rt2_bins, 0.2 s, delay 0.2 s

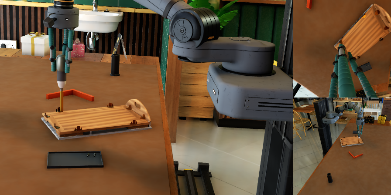R 615 -281 180, 2 -2 -100, -92 -39 -1, 37. Base. Camera 337 1227 528, -1 -96 -28, -100 -1 6

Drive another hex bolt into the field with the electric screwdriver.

0 128 128 129 128 128 125 216 128 128 128
